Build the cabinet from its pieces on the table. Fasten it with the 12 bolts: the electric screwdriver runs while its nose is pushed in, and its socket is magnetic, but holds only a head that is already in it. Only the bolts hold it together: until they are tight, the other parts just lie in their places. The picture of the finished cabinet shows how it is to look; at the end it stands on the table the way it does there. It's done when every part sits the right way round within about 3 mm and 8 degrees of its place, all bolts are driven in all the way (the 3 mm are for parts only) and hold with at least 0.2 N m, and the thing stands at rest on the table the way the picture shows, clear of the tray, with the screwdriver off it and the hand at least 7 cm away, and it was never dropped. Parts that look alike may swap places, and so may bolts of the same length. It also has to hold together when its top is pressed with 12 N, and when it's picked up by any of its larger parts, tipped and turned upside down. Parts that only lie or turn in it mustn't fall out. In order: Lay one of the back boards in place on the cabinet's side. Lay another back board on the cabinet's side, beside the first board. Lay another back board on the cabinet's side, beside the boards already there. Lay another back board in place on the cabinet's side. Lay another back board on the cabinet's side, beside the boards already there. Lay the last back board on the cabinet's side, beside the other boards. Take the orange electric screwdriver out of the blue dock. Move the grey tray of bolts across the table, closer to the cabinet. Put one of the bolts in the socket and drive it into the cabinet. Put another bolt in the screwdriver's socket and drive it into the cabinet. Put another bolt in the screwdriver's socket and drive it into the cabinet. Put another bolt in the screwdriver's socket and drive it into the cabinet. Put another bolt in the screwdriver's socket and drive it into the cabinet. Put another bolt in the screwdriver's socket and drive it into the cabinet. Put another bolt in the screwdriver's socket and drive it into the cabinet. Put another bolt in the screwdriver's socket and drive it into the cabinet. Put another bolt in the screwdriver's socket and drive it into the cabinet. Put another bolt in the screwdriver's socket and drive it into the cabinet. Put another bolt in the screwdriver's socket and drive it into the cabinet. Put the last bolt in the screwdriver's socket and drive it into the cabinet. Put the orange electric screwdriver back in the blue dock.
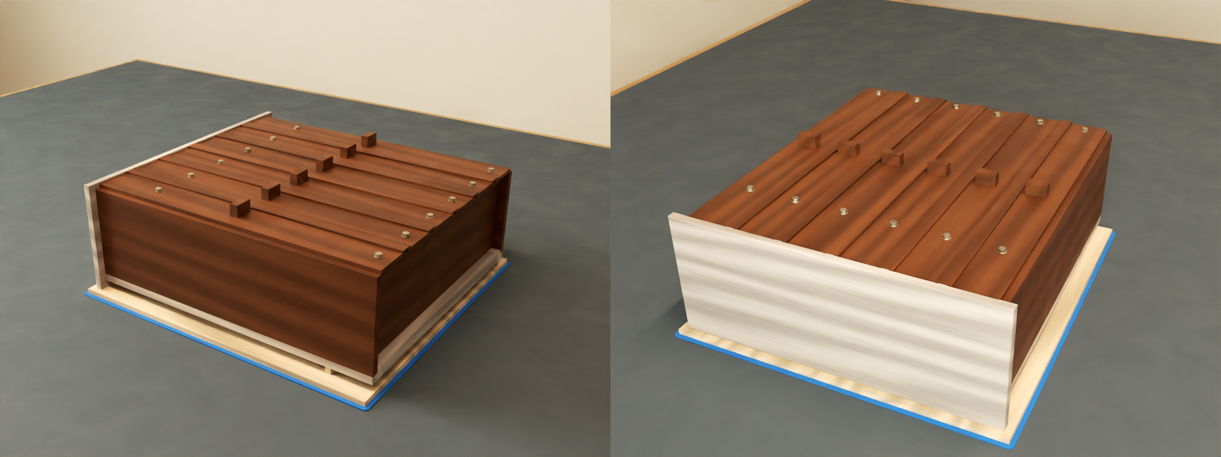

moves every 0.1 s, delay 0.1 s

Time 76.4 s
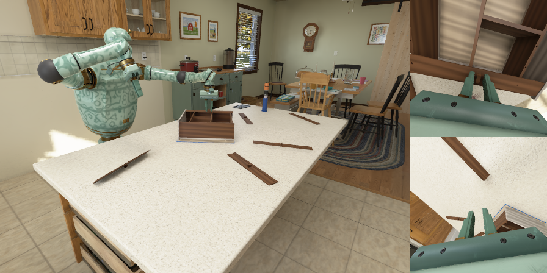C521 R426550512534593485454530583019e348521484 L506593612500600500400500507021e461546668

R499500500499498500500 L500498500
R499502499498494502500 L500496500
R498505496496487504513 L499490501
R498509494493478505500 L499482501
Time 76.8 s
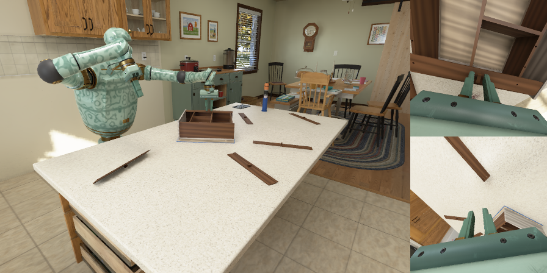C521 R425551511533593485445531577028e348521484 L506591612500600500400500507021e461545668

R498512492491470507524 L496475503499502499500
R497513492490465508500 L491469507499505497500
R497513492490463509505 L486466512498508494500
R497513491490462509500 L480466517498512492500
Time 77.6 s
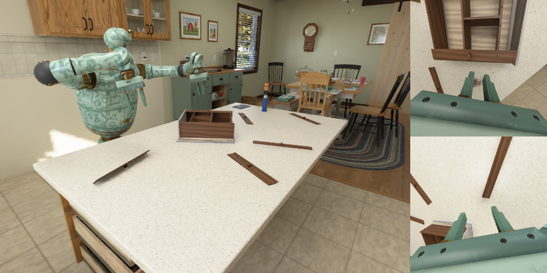C521 R424564503522597490405519477057e345523483 L492564624521597491409522534021e458535693

R498513491493461507500 L472469520500514489500
R497513490493460507500e499498500 L475472518500513490500
R498513490494460507500 L480478514500511493500
R497513490495460506500 L486485510500507495500
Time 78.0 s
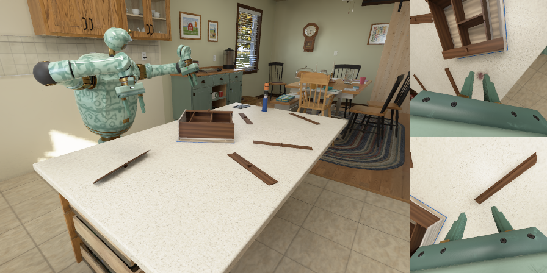C521 R423570499517598492433506426057e344523483 L481553631533593486421535550021e453531705

R498513490495460506500 L492490505501504497500
R497515490495460506500
R498515490496460506500
R498515490497460505500
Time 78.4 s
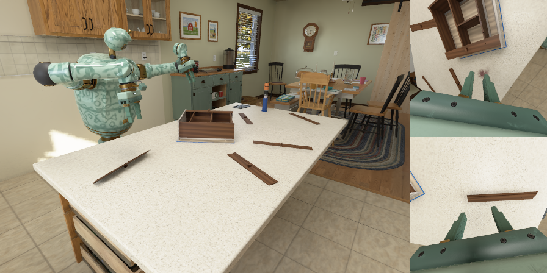C521 R422576494512599495487496401057e345523483 L479550633535593485424537553021e452530706

R498515491498460505500
R498514491498460505500e504498501
R498514491498460505500 Le500503500
R498513490499459504500
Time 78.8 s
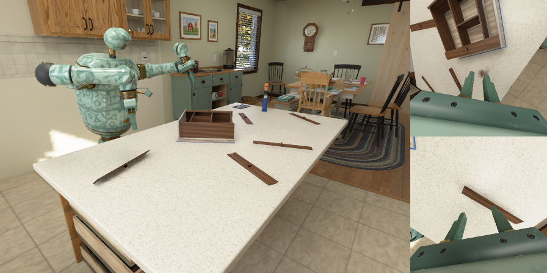C521 R421583490506600497547495412057e346523483 L479550633535593485424537553021e452530706

R498513490500461504500
R498512491500464504500
R498510493500471503500
R498506496500480502500
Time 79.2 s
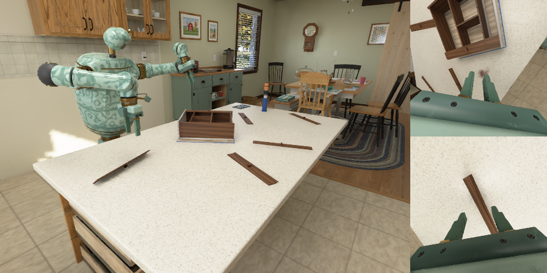C521 R421588486501600500585499447057e348524484 L479550633535593485424537553021e452530706

R498503498500488501500
hold
hold
R500499500
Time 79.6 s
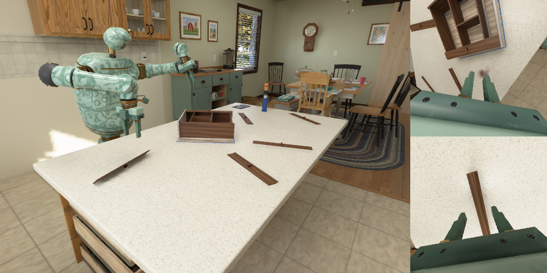C521 R420589486500600500590500457057e349524484 L479550633535593485424537553021e452530706

hold
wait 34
R499503500500500500503
R500510500
R500521500500500500497
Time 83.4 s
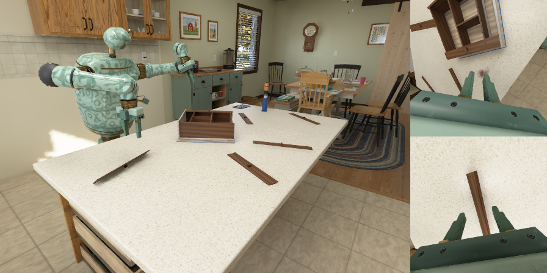C521 R420591486500600500590500456060e349525484 L479550633535593485424537553021e452530706

R500531501
R499537501500500500497
R499537500
R499534500500501499497
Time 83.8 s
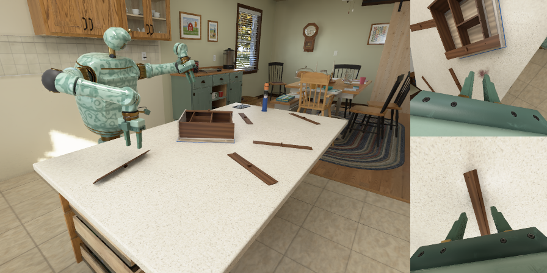C521 R420606486499600500590500457054e351531483 L479550633535593485424537553021e452530706

R500527500
R500520500500500499497
R499517500
R499514500
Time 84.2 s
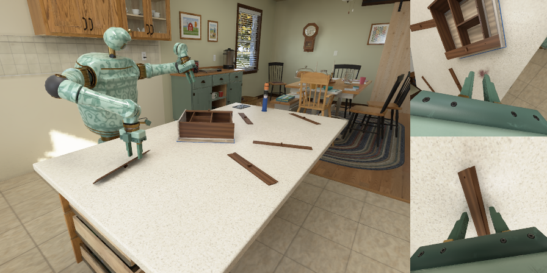C521 R420616486500600500590500456048e352536484 L479550633535593485424537553021e452530706

R499510500
R499504501
R499501501
hold
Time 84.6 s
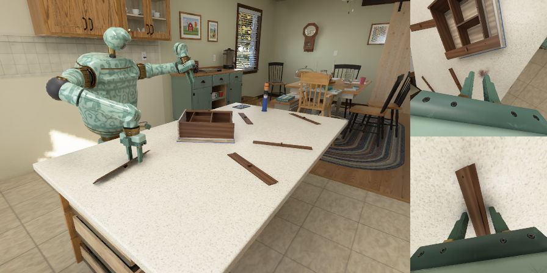C521 R420619486501600500590499456048e353537484 L479550633535593485424537553021e452530706

R500500500500500500497
hold
R500499500500500500497
hold
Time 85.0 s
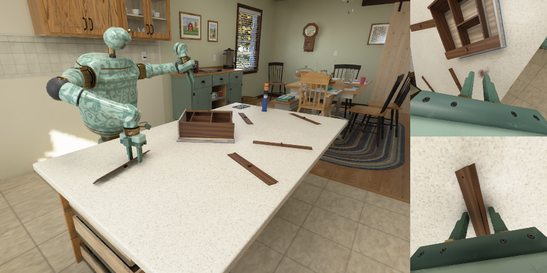C521 R420619486500600500590500456042e353537484 L479550633535593485424537553021e452530706

R499499500500500500497
hold
R500500501500500500497
hold
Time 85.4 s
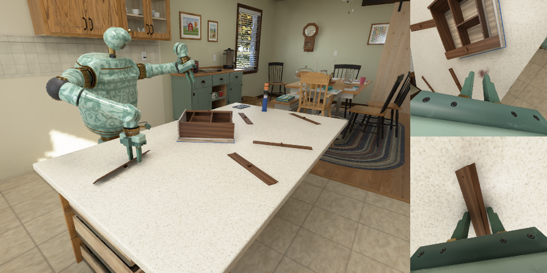C521 R420619486500600500590500456036e353537484 L479550633535593485424537553021e452530706

R500499500500500500497
R499499500
R499500500500500500497
hold
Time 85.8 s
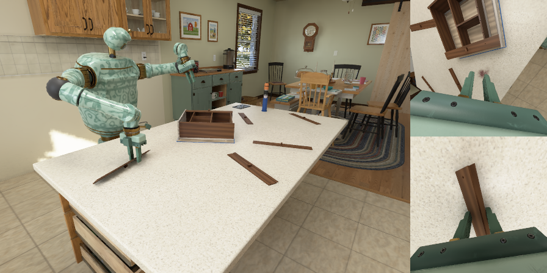C521 R420619486500600500590500456030e353537484 L479550633535593485424537553021e452530706

R500500500500500500497
R500500500
R500502500500500500497
hold
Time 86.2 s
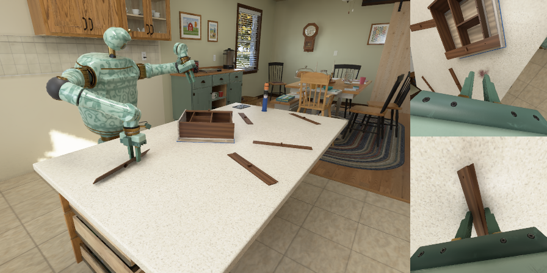C521 R420619486500600500590500456025e353537484 L479550633535593485424537553021e452530706

R500501500500500500497
hold
R500499500499500499497
R500499500500500500500
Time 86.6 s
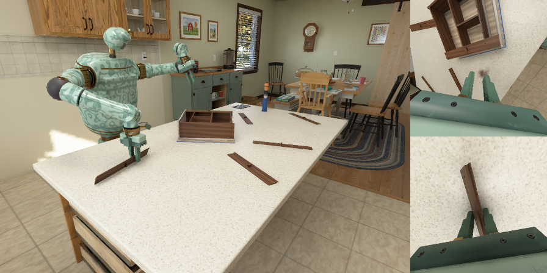C521 R420619486500600500590500456019e353537484 L479550633535593485424537553021e452530706

R499500500501500500497
hold
R500499500500500500497
hold
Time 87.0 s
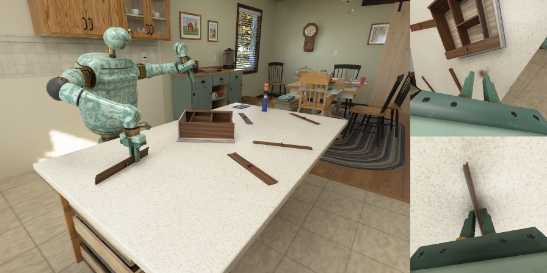C521 R420619486500600501590500456013e353537484 L479550633535593485424537553021e452530706

R500499500500500500497
hold
R499500500500500500497
hold
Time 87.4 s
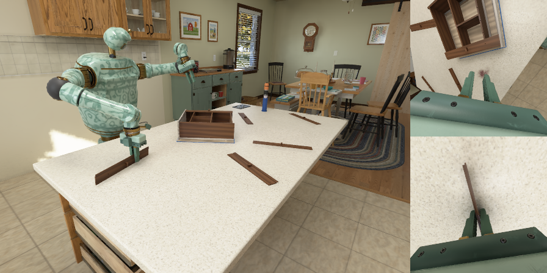C521 R420619486500600501590500456005e353537484 L479550633535593485424537553021e452530706

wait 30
R500499501
R500495501
R500489501499500500514
R499479501
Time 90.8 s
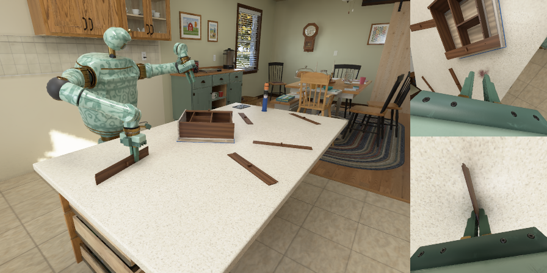C521 R420618486500600501590500456005e353536484 L479550633535593485424537553021e452530706

R499469501500500500528
R499461501
R499456501500500500514
R500458500
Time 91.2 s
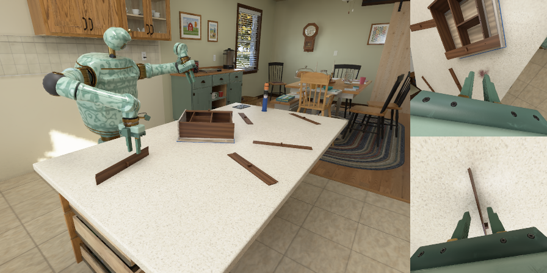C521 R420604486500600500590500456051e349530483 L479550633535593485424537553021e452530706

R501464498500500500505
R500473499
R499484500
R499492500
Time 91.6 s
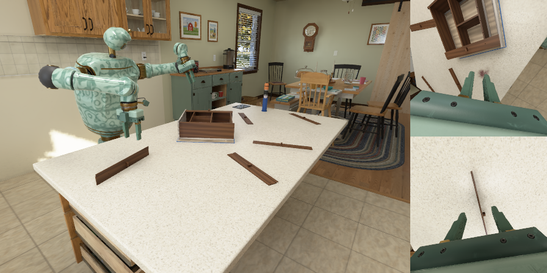C521 R420590486501600500590499456057e348525483 L479550633535593485424537553021e452530706

hold
hold
hold
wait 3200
R500502500500500500497
